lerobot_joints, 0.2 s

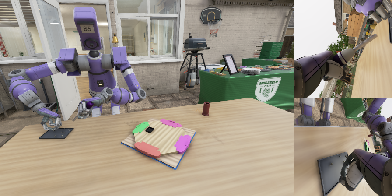R joints 85 73 -73 112 97 -45 -90, 469 -235 27, 50 -1 -86, -27 95 -17, 0, tips 18 38 106, 20 51 108, 6 44 66, -10 42 59. L joints 57 24 -47 116 -11 -39 4, 578 -17 136, 84 -4 -54, -32 76 -56, 0, tips 35 -63 102, 20 -36 70, 6 -35 70, -9 -32 63. Torso joints 357. Base. Camera 1214 188 464, -92 17 -36, 19 98 -3
{"right_j1.pos": 84.8, "right_j2.pos": 72.8, "right_j3.pos": -73.4, "right_j4.pos": 111.8, "right_j5.pos": 96.8, "right_j6.pos": -44.7, "right_j7.pos": -90.5, "right_grip.pos": 0, "right_thumb_x.pos": 18.1, "right_thumb_y.pos": 38.3, "right_thumb_z.pos": 105.9, "right_index_x.pos": 19.8, "right_index_y.pos": 51.1, "right_index_z.pos": 107.5, "right_middle_x.pos": 6.0, "right_middle_y.pos": 44.2, "right_middle_z.pos": 66.4, "right_ring_x.pos": -10.1, "right_ring_y.pos": 41.9, "right_ring_z.pos": 58.9, "left_j1.pos": 56.8, "left_j2.pos": 24.1, "left_j3.pos": -47.0, "left_j4.pos": 116.2, "left_j5.pos": -10.7, "left_j6.pos": -39.0, "left_j7.pos": 4.1, "left_grip.pos": 0, "left_thumb_x.pos": 35.5, "left_thumb_y.pos": -63.1, "left_thumb_z.pos": 102.5, "left_index_x.pos": 19.7, "left_index_y.pos": -35.8, "left_index_z.pos": 70.4, "left_middle_x.pos": 5.7, "left_middle_y.pos": -34.9, "left_middle_z.pos": 69.6, "left_ring_x.pos": -9.2, "left_ring_y.pos": -31.8, "left_ring_z.pos": 63.5, "t1.pos": 356.8, "forward.pos": 0.0, "left.pos": 0.0, "turn_left.pos": 0.0}

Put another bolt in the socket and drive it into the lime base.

{"right_j1.pos": 82.5, "right_j2.pos": 73.9, "right_j3.pos": -71.7, "right_j4.pos": 111.4, "right_j5.pos": 103.2, "right_j6.pos": -45.2, "right_j7.pos": -110.6, "right_grip.pos": 0, "right_thumb_x.pos": 18.3, "right_thumb_y.pos": 40.9, "right_thumb_z.pos": 104.1, "right_index_x.pos": 20.1, "right_index_y.pos": 48.7, "right_index_z.pos": 105.9, "right_middle_x.pos": 6.0, "right_middle_y.pos": 43.8, "right_middle_z.pos": 66.5, "right_ring_x.pos": -10.0, "right_ring_y.pos": 41.1, "right_ring_z.pos": 59.5, "left_j1.pos": 57.6, "left_j2.pos": 15.6, "left_j3.pos": -49.2, "left_j4.pos": 111.9, "left_j5.pos": -15.0, "left_j6.pos": -41.6, "left_j7.pos": 3.0, "left_grip.pos": 0, "left_thumb_x.pos": 34.3, "left_thumb_y.pos": -65.4, "left_thumb_z.pos": 101.3, "left_index_x.pos": 21.3, "left_index_y.pos": -43.7, "left_index_z.pos": 56.9, "left_middle_x.pos": 5.8, "left_middle_y.pos": -45.8, "left_middle_z.pos": 57.5, "left_ring_x.pos": -11.0, "left_ring_y.pos": -43.6, "left_ring_z.pos": 54.2, "t1.pos": 356.8, "forward.pos": 0.1, "left.pos": 0.1, "turn_left.pos": 0.0}
